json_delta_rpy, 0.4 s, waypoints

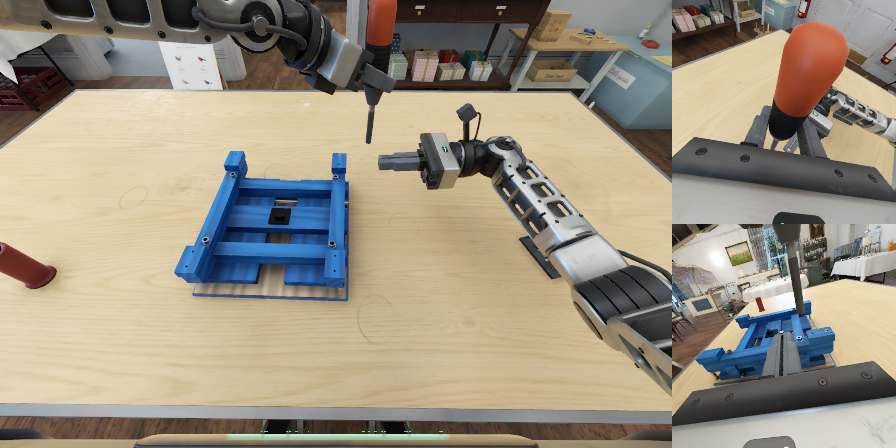R 514 -93 135, 1 100 -6, 100 -1 0, 2. L 548 -66 273, 42 -76 -50, -87 -49 1, 36. Base. Head 0 52. Camera 115 0 455, 61 0 -79, 0 -100 0

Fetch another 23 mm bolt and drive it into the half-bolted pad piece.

{"right": {"position": {"x": -0.1, "y": 0.1, "z": -0.2}, "grip": 0.00}, "left": {"position": {"x": -28.2, "y": -29.4, "z": 9.1}, "rotation": {"roll": 0.1, "pitch": 0.0, "yaw": -0.5}, "grip": 0.24}}
